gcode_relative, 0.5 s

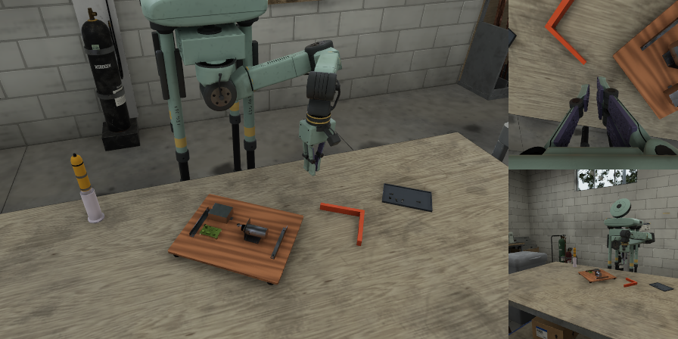R 587 197 155, -1 0 -100, 21 -98 0, 12. Base. Camera 1392 -207 779, -78 22 -58, 28 96 -1

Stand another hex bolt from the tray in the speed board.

G91 G1 X24.2 Y107.9 Z-21.8 A-0.2 B-0.3 C9.1 S12.0
